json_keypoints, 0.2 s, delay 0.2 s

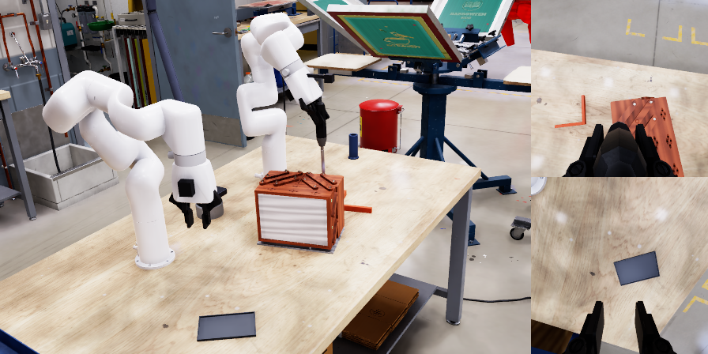R 400 -451 290, 0 0 -100, 92 40 0, 34. L 419 99 401, 51 9 -86, 16 -99 0, 34. Camera 1299 -1315 907, -57 73 -39, 80 59 -7
{"right": {"points": [400.3, -450.6, 409.9, 375.0, -461.6, 290.0, 424.9, -440.1, 289.8]}, "left": {"points": [357.9, 88.5, 503.5, 423.3, 72.0, 400.6, 414.6, 125.6, 400.9]}}

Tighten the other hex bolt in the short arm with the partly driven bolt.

{"left": {"points": [360.1, 91.1, 503.9, 422.0, 90.5, 400.6, 418.8, 110.2, 400.5]}}
